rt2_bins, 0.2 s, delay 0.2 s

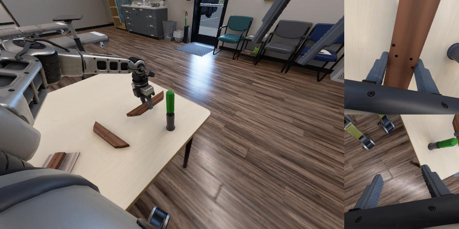R 391 -35 445, -15 26 -95, 45 88 17, 68. L 508 362 83, 2 -8 -100, -30 -95 7, 45. Base. Head 25 45. Camera 114 34 507, 64 30 -71, 42 -91 0

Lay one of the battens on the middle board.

0 130 151 100 141 160 94 96 111 125 144 102 130 168 174 128 128 128 128 128
